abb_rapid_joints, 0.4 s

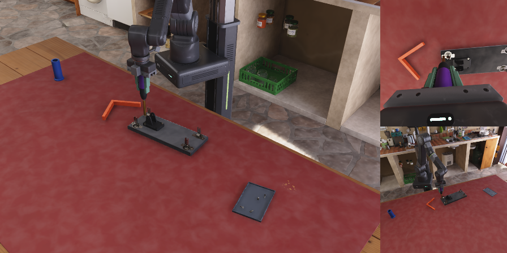R joints -48 34 96 0 49 22, 407 284 147, 1 0 -100, -44 90 0, 30. Torso joints 438. Base. Camera 938 1596 971, -40 -70 -59, -87 50 0
MoveAbsJ [-47.7,34.1,96.4,-0.3,48.9,21.9], vmax, fine, tool0;
g_MoveTo 30.0;
Set_torso [437.7];
Set_base [0.0,0.0,0.0];

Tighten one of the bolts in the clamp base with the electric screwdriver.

MoveAbsJ [-44.9,30.6,101.9,5.2,40.5,15.0], vmax, fine, tool0;
g_MoveTo 0.4;
